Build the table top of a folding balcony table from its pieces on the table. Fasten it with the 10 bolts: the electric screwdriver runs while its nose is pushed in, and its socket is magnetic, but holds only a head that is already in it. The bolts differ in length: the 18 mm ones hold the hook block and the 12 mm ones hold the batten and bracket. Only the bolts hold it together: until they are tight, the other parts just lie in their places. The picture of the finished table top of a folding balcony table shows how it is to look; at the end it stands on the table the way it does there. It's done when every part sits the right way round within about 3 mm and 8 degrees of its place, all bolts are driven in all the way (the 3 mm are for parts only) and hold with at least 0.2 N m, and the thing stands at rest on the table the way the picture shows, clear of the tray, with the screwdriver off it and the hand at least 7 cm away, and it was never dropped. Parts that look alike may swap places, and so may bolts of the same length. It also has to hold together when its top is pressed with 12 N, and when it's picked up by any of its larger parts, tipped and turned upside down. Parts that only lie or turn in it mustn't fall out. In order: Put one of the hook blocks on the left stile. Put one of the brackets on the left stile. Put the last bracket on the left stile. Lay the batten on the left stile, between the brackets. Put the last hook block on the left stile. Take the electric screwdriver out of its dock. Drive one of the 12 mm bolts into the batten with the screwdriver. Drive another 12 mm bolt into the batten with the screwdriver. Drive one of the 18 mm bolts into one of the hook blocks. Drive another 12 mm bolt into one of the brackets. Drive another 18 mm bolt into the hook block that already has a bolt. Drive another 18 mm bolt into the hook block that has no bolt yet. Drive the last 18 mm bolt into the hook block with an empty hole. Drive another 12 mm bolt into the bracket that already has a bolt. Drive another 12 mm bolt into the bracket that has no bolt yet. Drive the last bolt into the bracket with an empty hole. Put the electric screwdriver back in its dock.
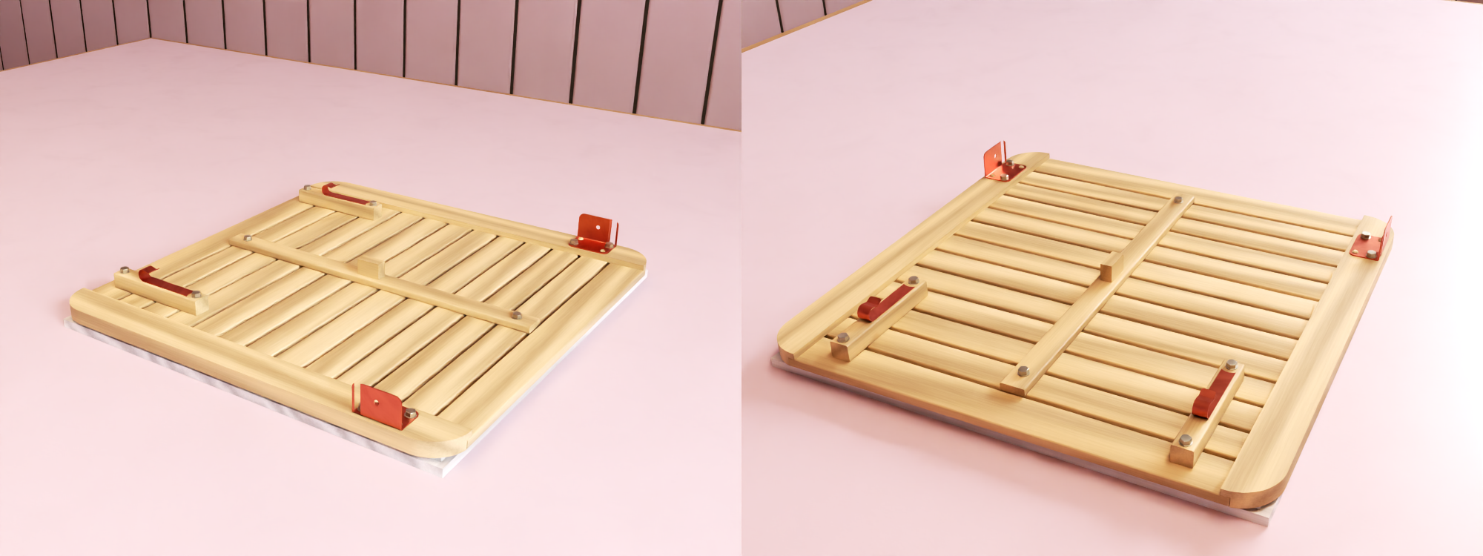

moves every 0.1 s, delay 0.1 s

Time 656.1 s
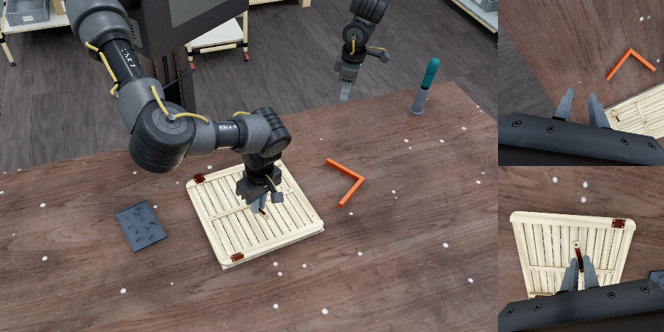C548 R510728418500600500420500439011e463634388 L574705507500600500466500406027e599610556

R523500505500536500500e522495512
R524500504500536500500
R523501503500537500500
R522501503500537500500
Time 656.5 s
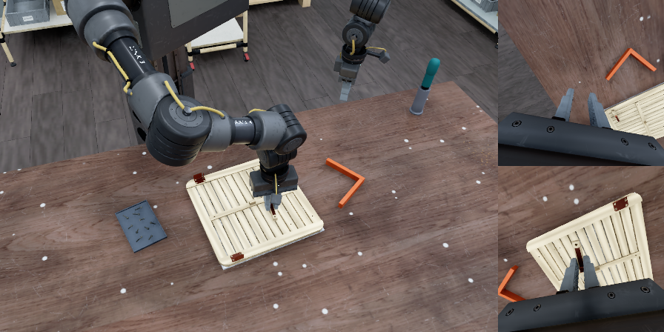C548 R518728420500600501401500483011e471634392 L574705507500600500466500406027e599610556

R520502503500536500500e517499513
R520503504500536500500
R521503504500536500500
R520506505500537500500
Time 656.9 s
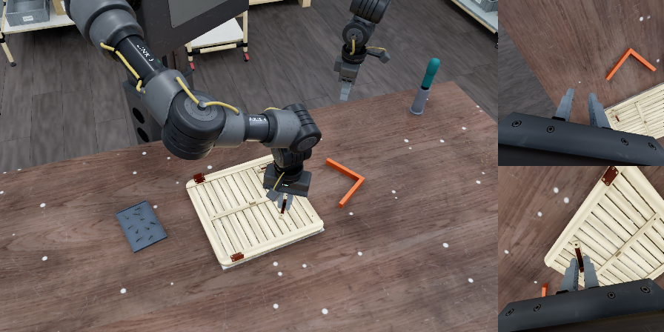C548 R527729421500600501405500531011e477635398 L574705507500600500466500406027e599610556

R521507504499536500500
R520510504499536500500
R519513504500535500500
R516519503500530500500
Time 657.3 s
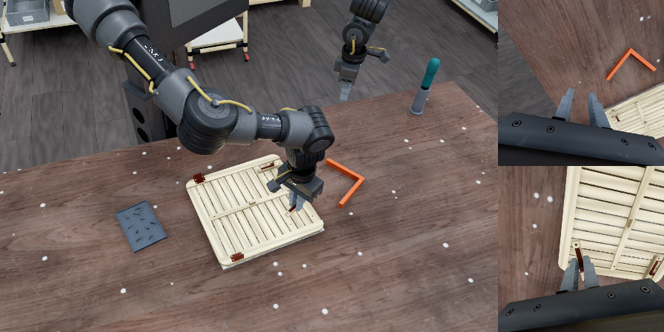C548 R535731423500600501431499572011e482639405 L574705507500600500466500406027e599610556

R512523502500523500500
R508524502499514499500
R504522501500507499500
R501517500
